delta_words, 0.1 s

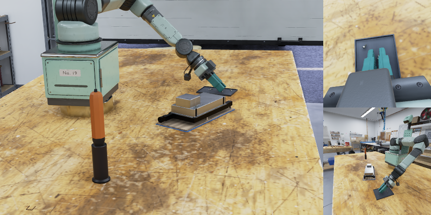R 233 547 2008, 67 69 -28, -38 0 -92, 11. Camera 570, -1 30 95, 100 2 0

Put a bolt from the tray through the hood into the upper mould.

R close 3
